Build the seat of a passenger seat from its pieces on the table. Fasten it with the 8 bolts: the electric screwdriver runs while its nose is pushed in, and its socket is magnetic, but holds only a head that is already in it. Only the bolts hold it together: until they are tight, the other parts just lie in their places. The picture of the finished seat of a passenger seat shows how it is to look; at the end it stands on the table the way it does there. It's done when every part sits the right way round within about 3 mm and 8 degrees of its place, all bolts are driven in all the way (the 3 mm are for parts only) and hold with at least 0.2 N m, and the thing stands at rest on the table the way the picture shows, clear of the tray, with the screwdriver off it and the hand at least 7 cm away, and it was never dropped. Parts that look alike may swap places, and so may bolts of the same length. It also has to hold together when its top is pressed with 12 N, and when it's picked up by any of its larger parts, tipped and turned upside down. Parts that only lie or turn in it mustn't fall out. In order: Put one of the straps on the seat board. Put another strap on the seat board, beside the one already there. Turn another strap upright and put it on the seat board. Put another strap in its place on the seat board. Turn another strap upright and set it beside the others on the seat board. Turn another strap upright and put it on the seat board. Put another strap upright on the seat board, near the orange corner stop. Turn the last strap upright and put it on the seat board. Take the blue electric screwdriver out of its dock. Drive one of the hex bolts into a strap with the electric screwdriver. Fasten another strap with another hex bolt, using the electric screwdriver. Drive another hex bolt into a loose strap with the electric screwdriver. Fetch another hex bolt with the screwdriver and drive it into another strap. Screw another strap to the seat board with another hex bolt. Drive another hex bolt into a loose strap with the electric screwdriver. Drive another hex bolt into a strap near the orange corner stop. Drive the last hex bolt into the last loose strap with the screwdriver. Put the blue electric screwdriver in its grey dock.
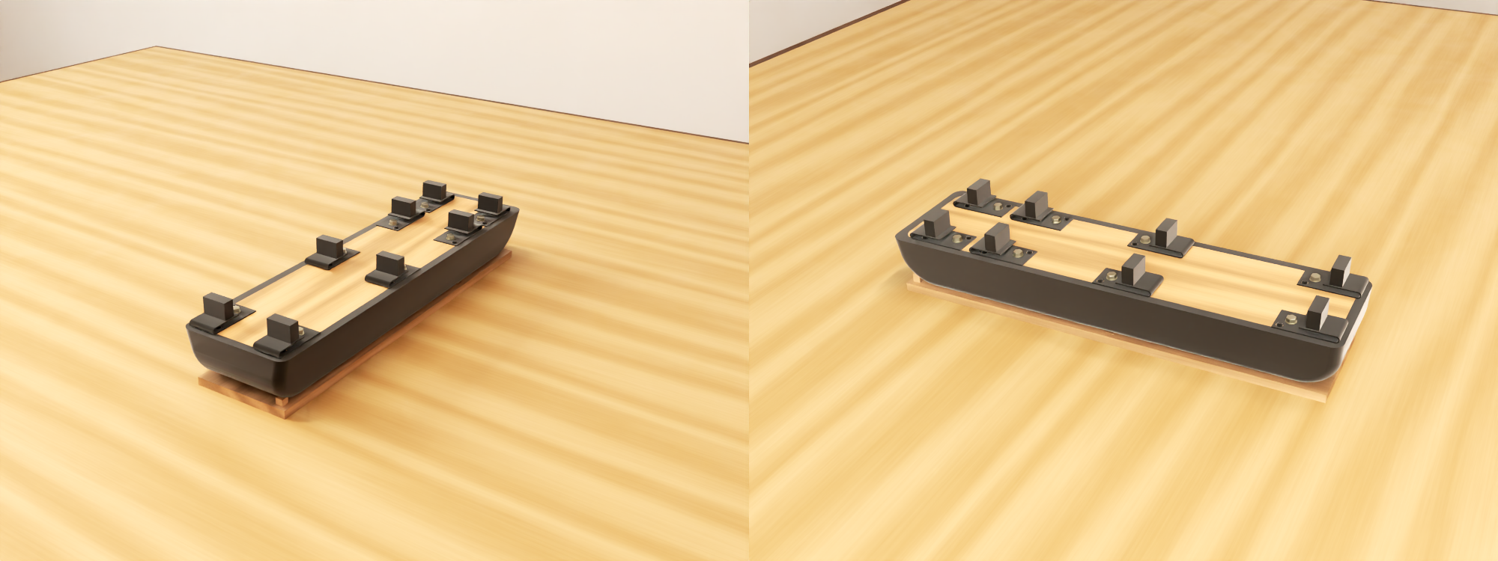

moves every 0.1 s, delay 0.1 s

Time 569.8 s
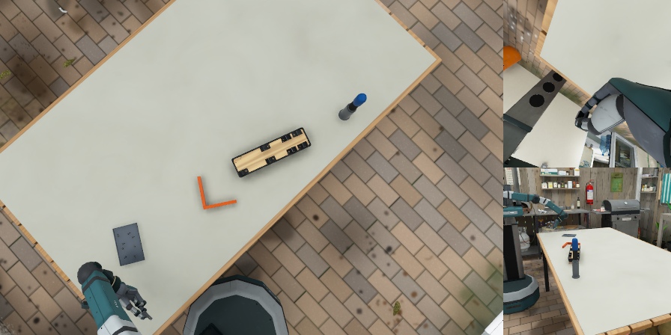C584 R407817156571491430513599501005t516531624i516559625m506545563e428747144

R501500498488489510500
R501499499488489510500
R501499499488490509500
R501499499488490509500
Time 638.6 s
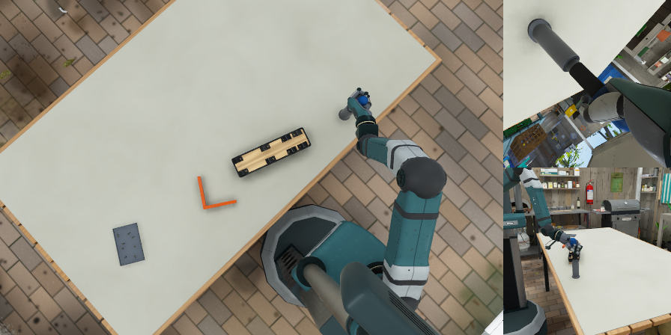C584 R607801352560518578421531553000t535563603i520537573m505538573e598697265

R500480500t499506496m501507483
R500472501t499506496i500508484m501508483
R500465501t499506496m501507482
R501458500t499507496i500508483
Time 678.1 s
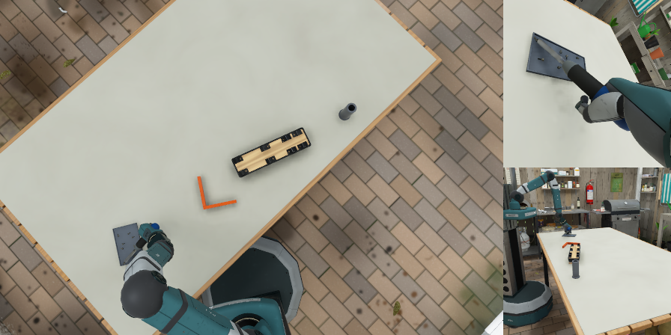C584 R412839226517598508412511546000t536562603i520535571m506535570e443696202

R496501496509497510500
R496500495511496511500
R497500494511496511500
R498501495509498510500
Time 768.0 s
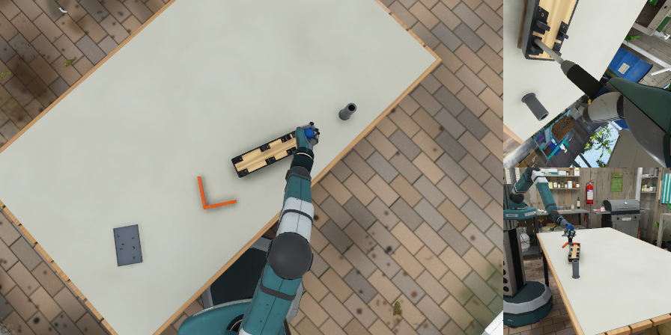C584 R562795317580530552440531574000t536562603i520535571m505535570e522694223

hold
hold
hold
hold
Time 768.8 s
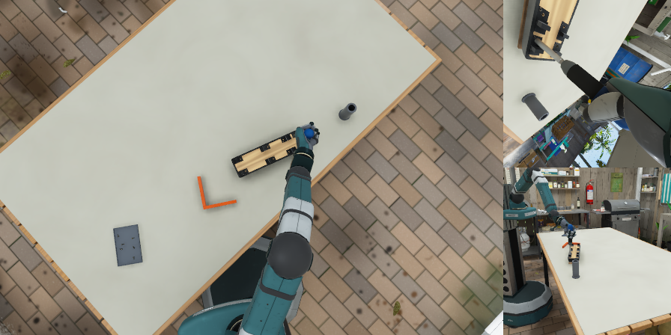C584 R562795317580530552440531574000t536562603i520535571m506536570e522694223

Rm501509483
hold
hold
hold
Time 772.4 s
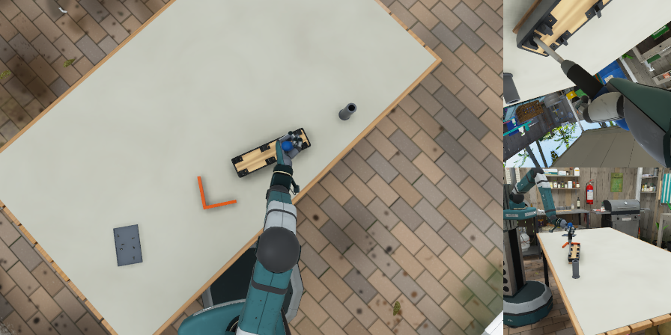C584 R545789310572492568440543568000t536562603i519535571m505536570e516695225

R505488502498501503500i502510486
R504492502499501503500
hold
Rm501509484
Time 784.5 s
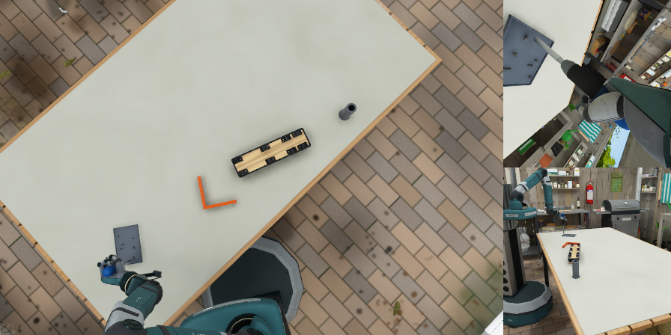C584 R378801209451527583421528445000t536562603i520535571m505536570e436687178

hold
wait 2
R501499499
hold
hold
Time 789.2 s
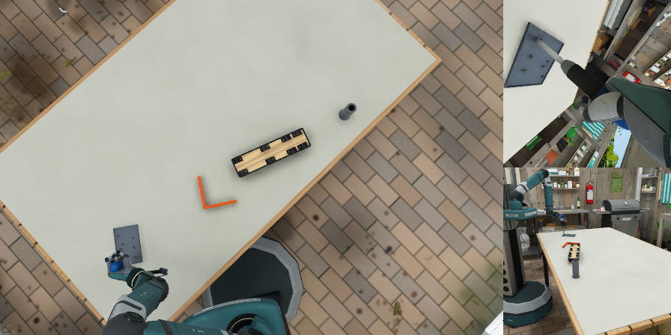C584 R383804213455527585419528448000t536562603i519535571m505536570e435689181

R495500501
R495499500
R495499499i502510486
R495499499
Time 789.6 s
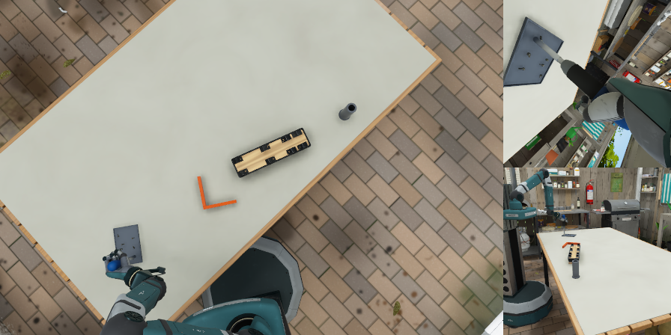C584 R381804214455527585419528448000t536562603i519535571m505536570e435690181

R496499499
R498498499499500500500m501509484
R498495498
R495492496499499499500
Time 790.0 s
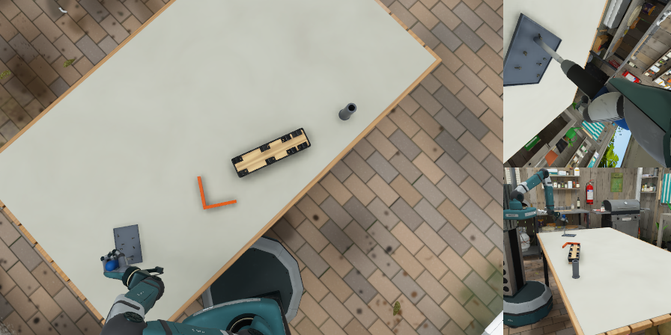C584 R379804214454527585419528448000t536562603i520535571m505536570e435690181

R491490494500498499500
R489492493500498500500
R490495494499498500500
hold
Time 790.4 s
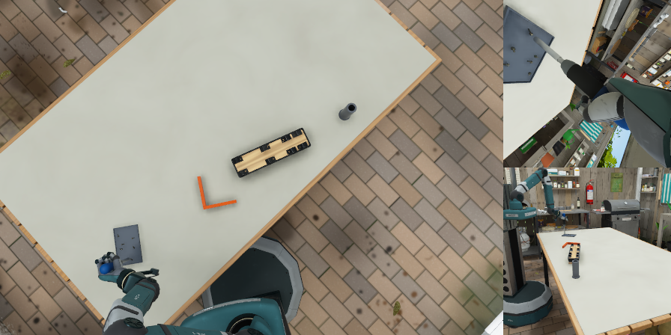C584 R376800212452527583421528446000t536562603i520535571m506536570e436687179

R499498498
hold
R500499499
hold
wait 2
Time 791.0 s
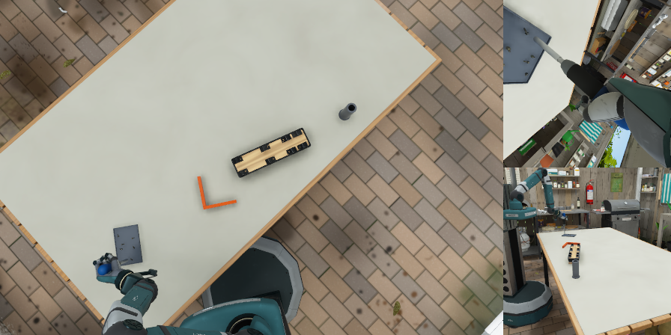C584 R375800211452528583421528445000t536562603i520535571m506536570e436687178

hold
Rm501509483
hold
hold
hold
hold
hold
hold
hold
hold
Rm500509483
Ri501510486
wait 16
Rm501509484
hold
hold
hold
Ri502510486
R501500499
R503501499
R505502499500500499500
R506505500
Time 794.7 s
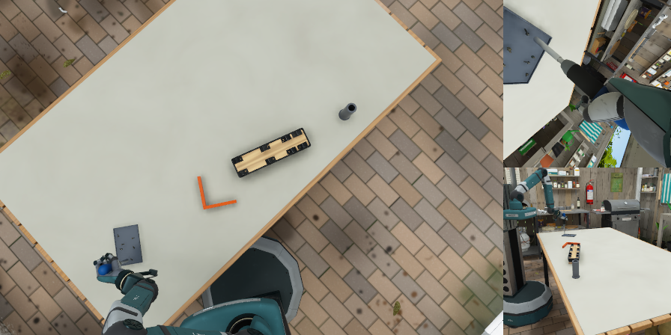C584 R375800211452528583421528445000t536562603i520535571m506536570e436687178

R505507500
R503506500
R502503499
R504501499
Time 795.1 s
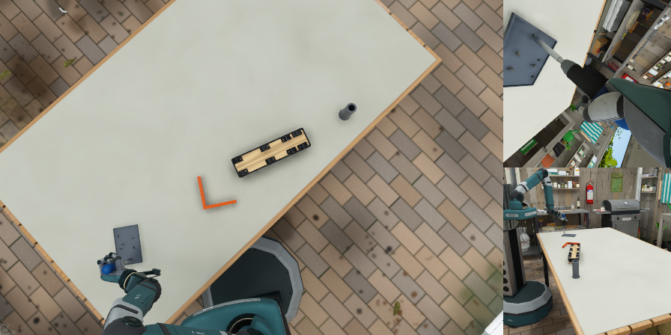C584 R377803211452527583421529445000t536562603i520535571m506536570e435689179

R507501499
R511502499499501499500
R514502498
R514501498
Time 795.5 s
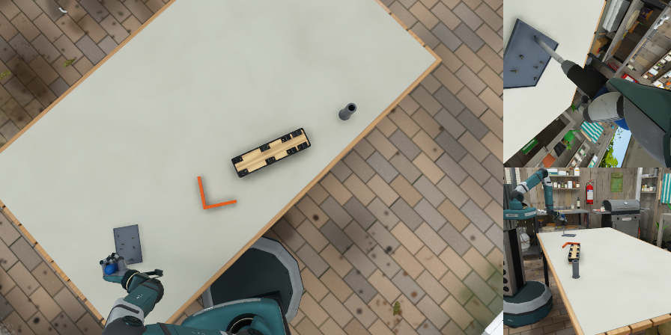C584 R380803211453528584421529446000t536562603i520535571m506536570e435689179

R511501498501500500500
R505501498
R501501497500499500500
R500501496
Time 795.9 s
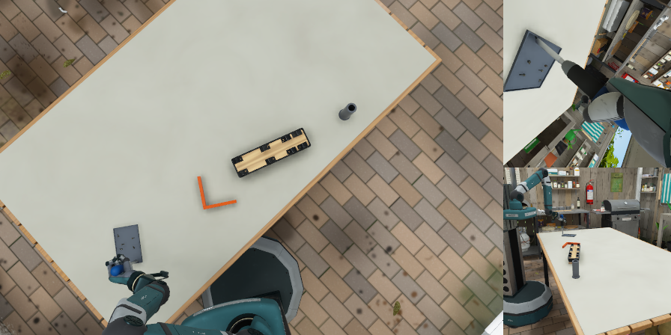C584 R384803210453528584421528446000t536562603i520535571m506535570e436688179

R499501496500499499500
R499501497500499499500
R500499498
R500497498
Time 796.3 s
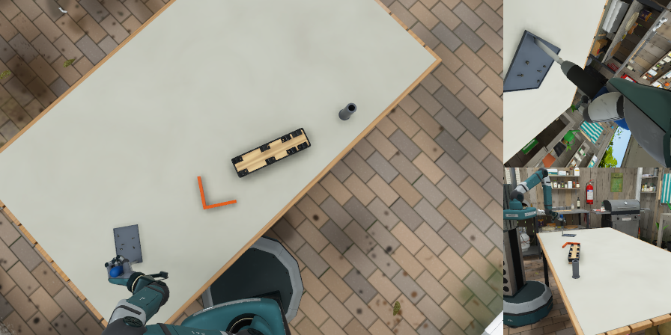C584 R383803209452527583421529446000t536562603i520535571m505535570e435688179

R498495499499500498500
R494493501497500494500
R489495504495500490500
R484499506494500486500
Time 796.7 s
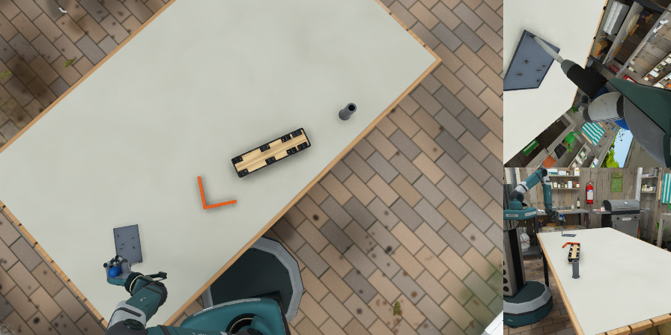C584 R382802209453530583423531445000t536562603i520535571m506536570e437685178

R481503507493500483500
R481506508493500482500
R481508507493499482500
R481511507493499482500
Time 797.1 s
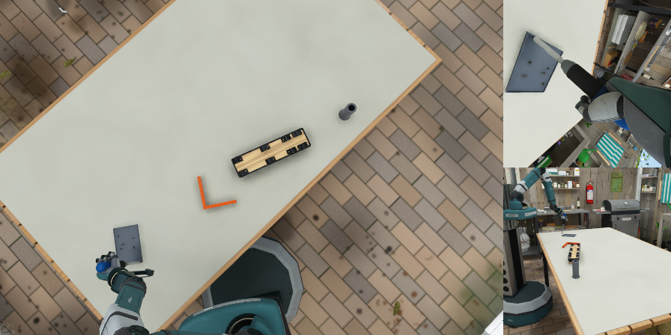C584 R375804213462546580431543442000t536562603i520535571m506536570e441681177

R481514507492500482500
R481516507492500482500
R480517507492500482500
R480519507492500482500m500509483
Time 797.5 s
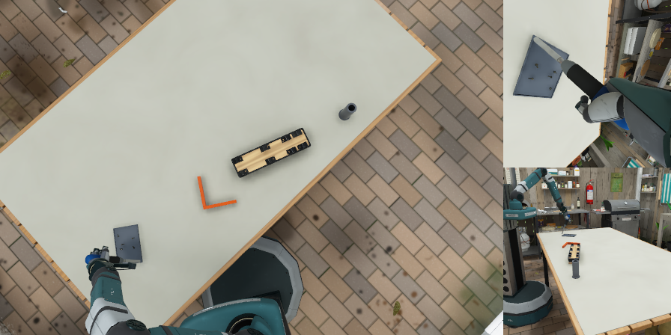C584 R368811217476562575444554437000t536562603i520535571m506536570e437686179

R479521507492499482500
R479524507492499482500
R480527507492499483500
R481528507493499484500
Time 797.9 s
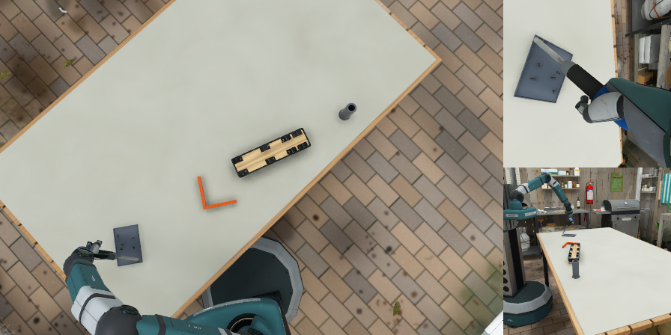C584 R360821221494574567460560431000t536562603i520535571m505536570e429701183

R482525507494499486500
R487518505495500490500
R493510503497500494500i501510487
R498503501
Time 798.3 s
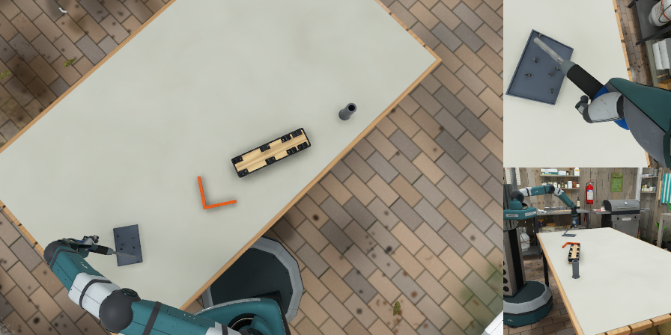C584 R353832223509579561474561425000t536562603i520535571m505536570e421725186

hold
Rm501509484
hold
hold
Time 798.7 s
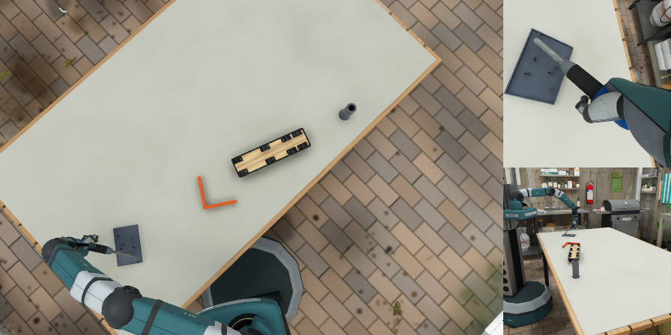C584 R353833224510579560475561425000t536563603i519535571m505536570e421728186

hold
R500499500499500499500
hold
Ri502510486
hold
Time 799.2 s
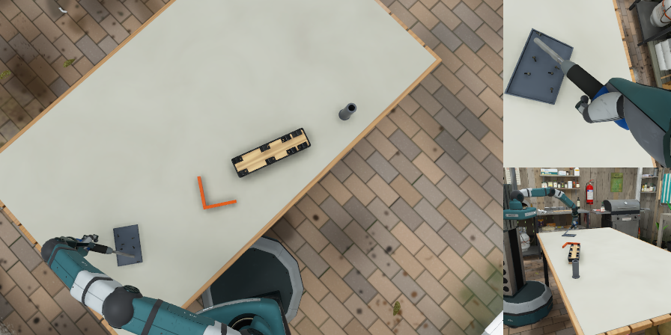C584 R352833224511579560476561424000t536563603i520535571m505536570e421729186

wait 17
Ri501510486
hold
hold
hold
hold
hold
hold
hold
Ri502510486
hold
hold
hold
hold
R500499495
R499499489499498500500
R499502486
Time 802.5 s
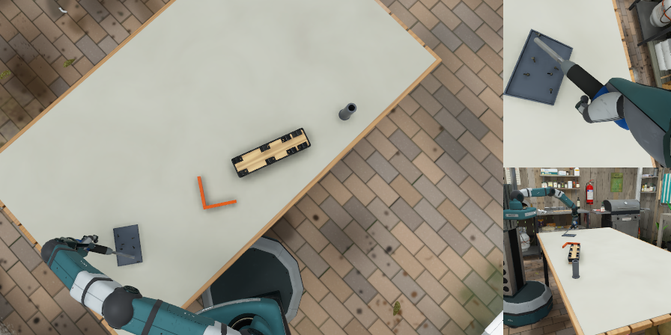C584 R352833223511579560476561424000t536563603i520535571m505536570e421729186

R499506486499498499500
R500507490499498499500
R502506494
R503504496
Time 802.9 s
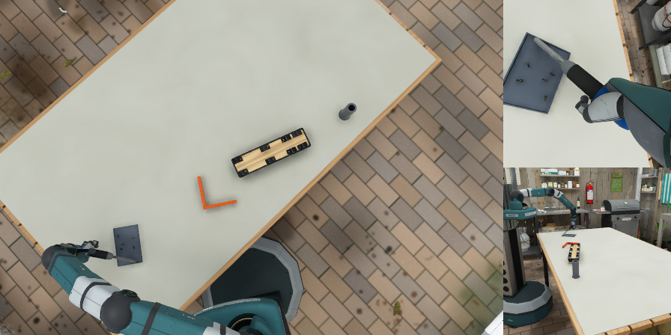C584 R352836218509579560478561424000t536563603i520535571m505536570e420729183

R503503497499499499500
R502503496499497498500
R501504495498497497500
R500505496498497496500m501509483
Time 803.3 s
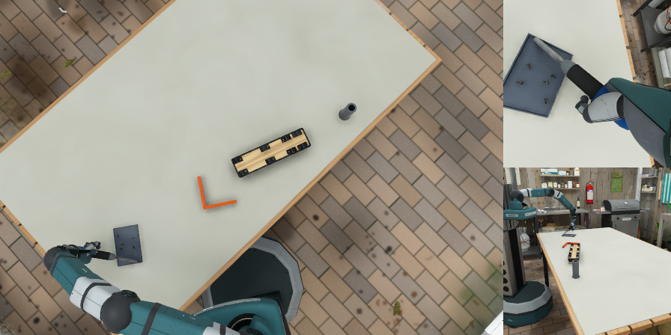C584 R353838216509579560482561423000t536563603i520535571m505536570e420730183

R499506497498497496500
R499505497498498496500
R500503498
R502501499499499499500
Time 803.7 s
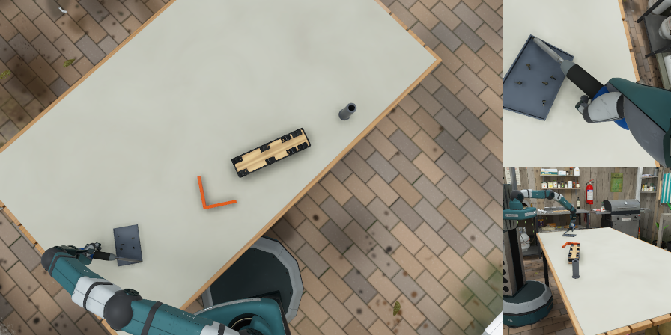C584 R352840215512580559488560421000t536563603i520535571m506536570e419736182

R503501499
R504501498
R505502498
R505502498
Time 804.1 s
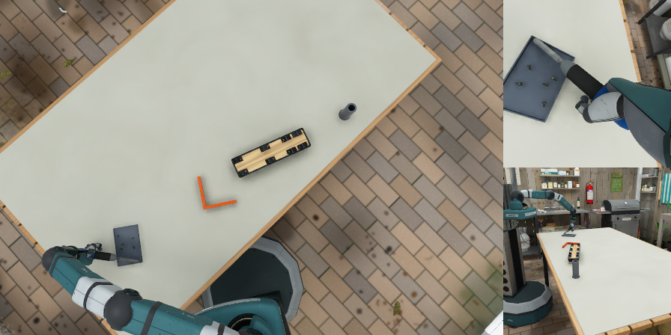C584 R353841215512580559489560421000t536563603i520535571m506535570e419737182

R505502499
R505502499
R504502498m501509484
R504502498
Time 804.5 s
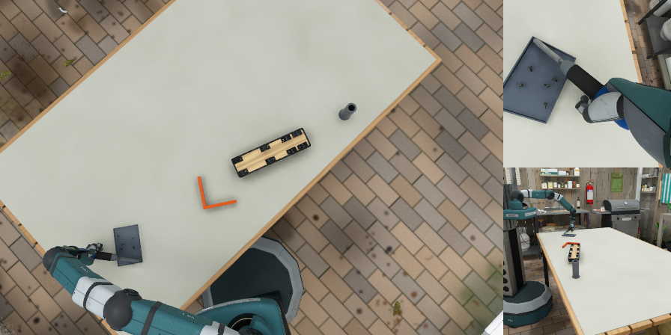C584 R354841214512580559489560421000t536563603i520535571m505536570e419736182

hold
hold
hold
R502500499
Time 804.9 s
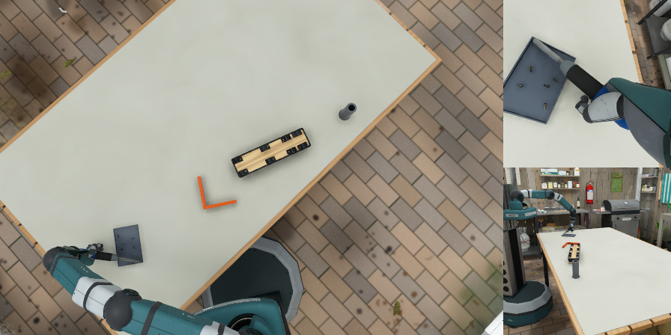C584 R354842214512580559489560420000t536563603i520535571m505536570e419736182

R500499500
R499498501
R498498501
R497497501
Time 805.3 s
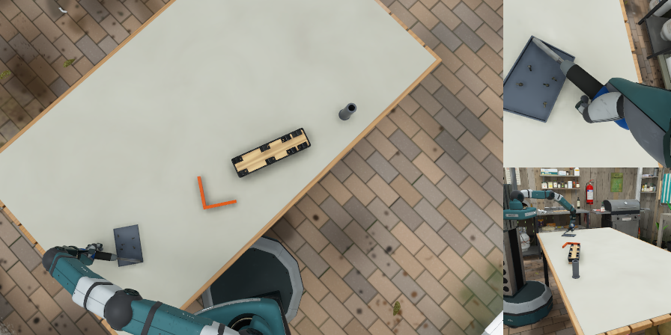C584 R353841215512580559489560420000t536563603i520535571m505536570e419737182

R497496501
R497493502500500501500
R496490504500500502500
R493486507501501503500
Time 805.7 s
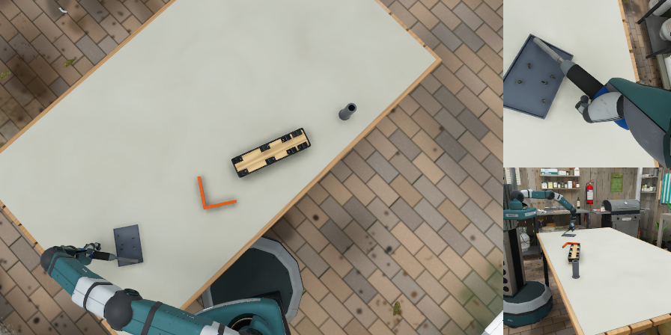C584 R352839215511580559489560421000t536563603i520535571m506535570e419737182

R491484509501501504500
R490485509501500504500
R492488507501500503500
R496493503500500502500
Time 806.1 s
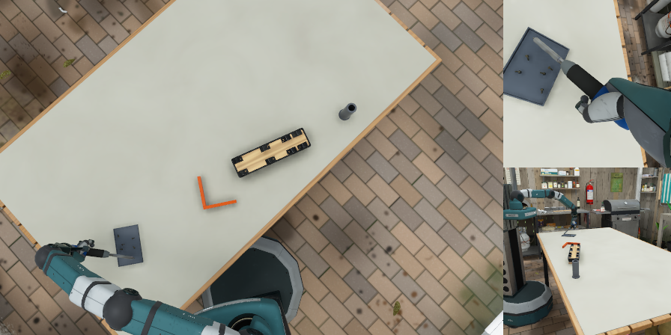C584 R348834219507579561485561422000t536563603i520535571m506535570e419734183

R499497501500500501500
hold
hold
R500498499
hold
